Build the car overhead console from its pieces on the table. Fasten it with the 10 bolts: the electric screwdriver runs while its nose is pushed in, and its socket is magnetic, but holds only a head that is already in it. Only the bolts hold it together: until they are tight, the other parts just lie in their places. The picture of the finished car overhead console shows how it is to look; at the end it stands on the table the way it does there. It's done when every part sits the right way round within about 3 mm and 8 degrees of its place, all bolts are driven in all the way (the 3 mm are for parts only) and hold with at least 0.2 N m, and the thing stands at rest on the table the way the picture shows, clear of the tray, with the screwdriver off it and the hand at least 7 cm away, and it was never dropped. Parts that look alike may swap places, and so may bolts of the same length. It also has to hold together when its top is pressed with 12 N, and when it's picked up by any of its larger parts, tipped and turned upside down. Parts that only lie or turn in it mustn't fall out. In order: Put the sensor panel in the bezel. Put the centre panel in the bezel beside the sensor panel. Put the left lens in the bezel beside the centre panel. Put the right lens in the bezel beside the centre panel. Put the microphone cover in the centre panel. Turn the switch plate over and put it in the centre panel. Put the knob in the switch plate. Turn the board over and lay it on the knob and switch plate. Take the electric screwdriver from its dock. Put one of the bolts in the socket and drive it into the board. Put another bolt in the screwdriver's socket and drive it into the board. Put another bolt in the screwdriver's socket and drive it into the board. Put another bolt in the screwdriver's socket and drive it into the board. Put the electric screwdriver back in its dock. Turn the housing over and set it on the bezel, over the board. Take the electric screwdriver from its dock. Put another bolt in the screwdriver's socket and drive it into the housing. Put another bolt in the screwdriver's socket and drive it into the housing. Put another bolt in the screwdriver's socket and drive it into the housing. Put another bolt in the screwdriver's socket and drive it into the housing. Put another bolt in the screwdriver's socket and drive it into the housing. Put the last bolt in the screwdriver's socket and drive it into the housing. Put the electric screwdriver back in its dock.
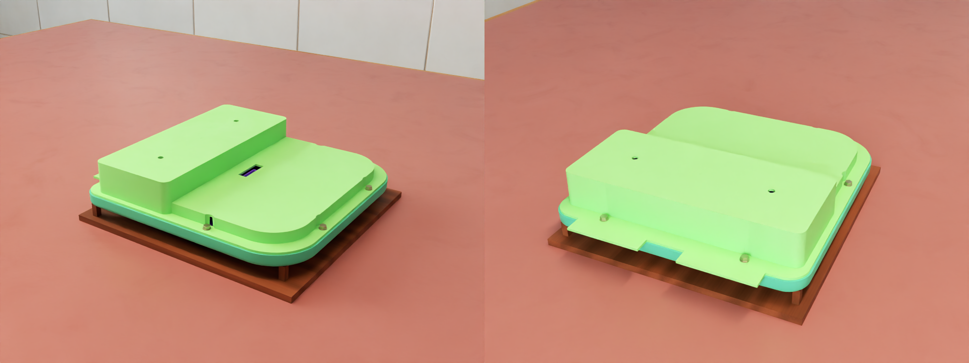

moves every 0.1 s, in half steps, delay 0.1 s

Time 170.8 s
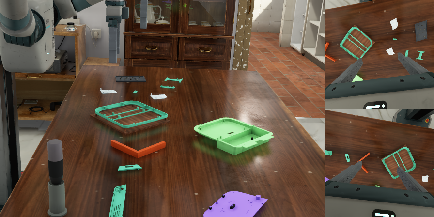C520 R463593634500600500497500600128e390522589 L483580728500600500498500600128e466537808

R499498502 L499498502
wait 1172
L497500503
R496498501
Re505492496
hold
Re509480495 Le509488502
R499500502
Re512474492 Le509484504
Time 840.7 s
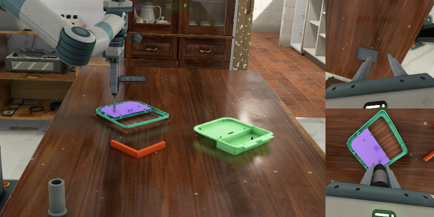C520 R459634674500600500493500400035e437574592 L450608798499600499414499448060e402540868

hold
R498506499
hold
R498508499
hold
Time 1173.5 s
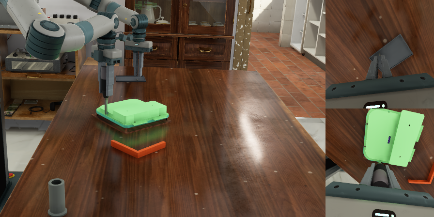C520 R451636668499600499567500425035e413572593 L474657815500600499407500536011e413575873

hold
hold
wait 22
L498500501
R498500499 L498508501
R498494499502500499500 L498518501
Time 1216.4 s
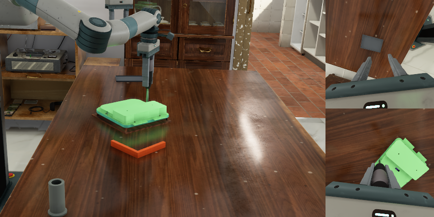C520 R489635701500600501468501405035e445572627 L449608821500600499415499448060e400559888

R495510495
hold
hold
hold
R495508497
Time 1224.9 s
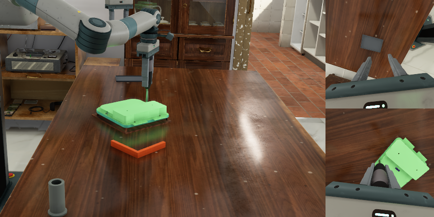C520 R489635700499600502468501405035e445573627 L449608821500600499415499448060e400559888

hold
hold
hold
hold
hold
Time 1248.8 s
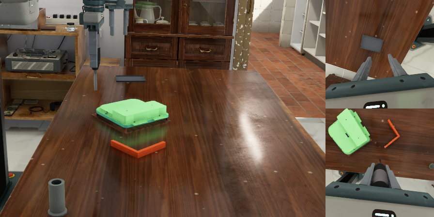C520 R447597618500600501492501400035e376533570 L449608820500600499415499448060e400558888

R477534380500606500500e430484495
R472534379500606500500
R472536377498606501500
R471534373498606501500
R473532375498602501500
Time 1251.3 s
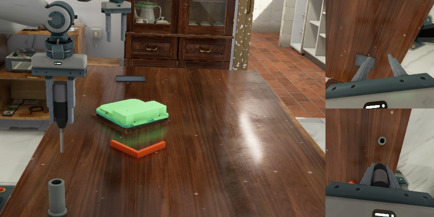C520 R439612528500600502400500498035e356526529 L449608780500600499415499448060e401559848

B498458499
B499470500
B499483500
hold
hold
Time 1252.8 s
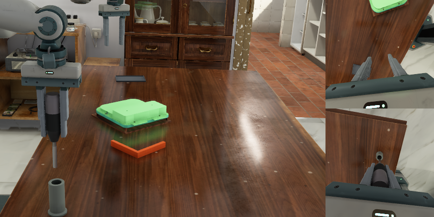C520 R439611509500600501400500498035e356526509 L449608760500600499415499448060e401559828

hold
hold
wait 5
R498500501
R501506498
R503512497
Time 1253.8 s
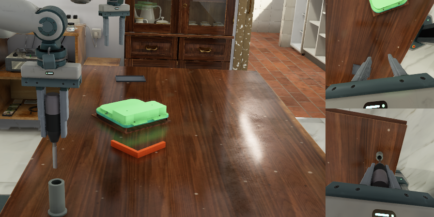C520 R439612509500600501400500498035e356526509 L449608760500600499415499448060e401559828

R501510498
R500506500
hold
R497498503499500498500
hold
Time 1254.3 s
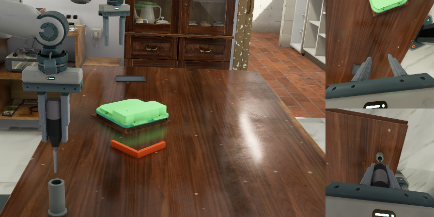C520 R440614508500600501400500498035e357527509 L449608760500600499415499448060e401559828

R496498501
hold
hold
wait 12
R499498502
R499512502
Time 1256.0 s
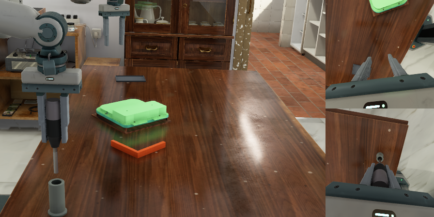C520 R440615508500600501400500498035e356527509 L449608760500600499415499448060e401559828

R498528501
R498546501
R500554500
R498560501
R498560501
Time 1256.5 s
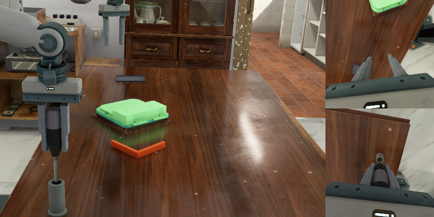C520 R440622508500600501400500498035e358528509 L449608760500600499415499448060e401559828

R497560503
R497556503
R497550505
R497542503
R495534504
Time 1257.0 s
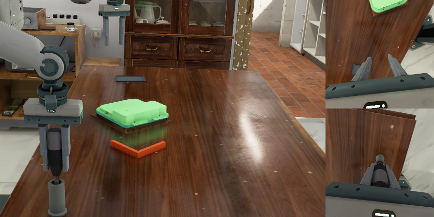C520 R440635508500600502400500498035e362530509 L449608760500600499415499448060e401559828

R495526504500500500515
R497514503
hold
hold
hold
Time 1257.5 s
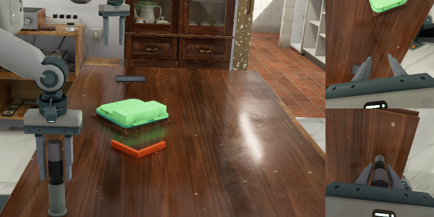C520 R439640508500600502400500498050e364532509 L449608760500600499415499448060e401559828

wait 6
R498492501
R498474501
R498448499
R498414499
R496390501
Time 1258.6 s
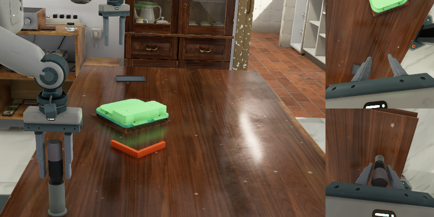C520 R439638508500600502400500498050e363531509 L449608760500600499415499448060e401559828

R498374501
R498376501e471486502
R499396502
R499422502
R499454502
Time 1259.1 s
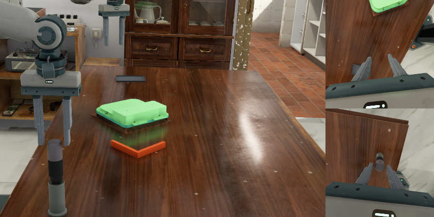C520 R439614508501600501400501498050e356526509 L449608760500600499415499448060e401560828

hold
R499492502
hold
hold
hold
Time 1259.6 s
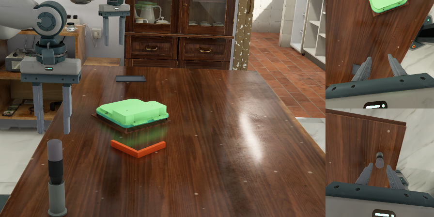C520 R439609508500600502400500498050e355526509 L449608760500600499415499448060e401560828

hold
hold
hold
hold
hold
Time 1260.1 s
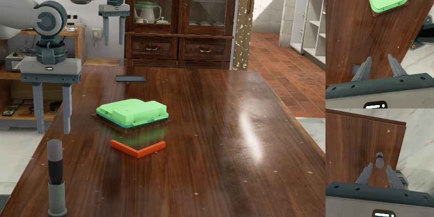C520 R439609508500600502400500498050e355526509 L449608760500600499415499448060e401560828

done
